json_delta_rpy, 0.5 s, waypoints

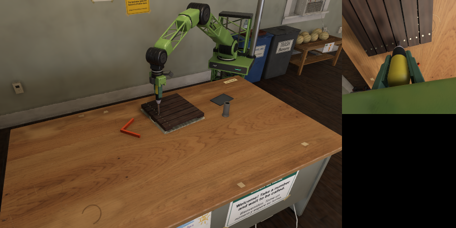R 1077 -140 176, 0 0 -100, 51 86 0, 33. Base. Camera 2145 478 876, -74 -37 -56, -44 90 -1

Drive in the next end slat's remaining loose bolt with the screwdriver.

{"arm": {"position": {"x": -0.1, "y": -1.4, "z": -0.2}, "rotation": {"roll": -0.6, "pitch": 0.1, "yaw": 0.0}, "grip": 0.00}, "base": {"forward": 0.5, "left": -0.4, "turn_left": 0.0}}
